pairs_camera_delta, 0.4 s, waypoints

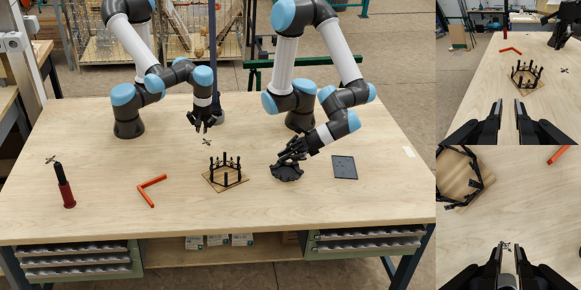R -69 -72 1756, -5 71 71, -98 -16 9, 20. L 254 39 1565, -84 46 30, -5 -61 79, 20. Camera 1168, -1 -79 -61

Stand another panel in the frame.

R: position x=+13 y=+0 z=+82 rotation rx=+8.7 ry=-22.5 rz=-19.3 | L: position x=+0 y=+0 z=+0 rotation rx=+0.0 ry=+0.0 rz=+0.0
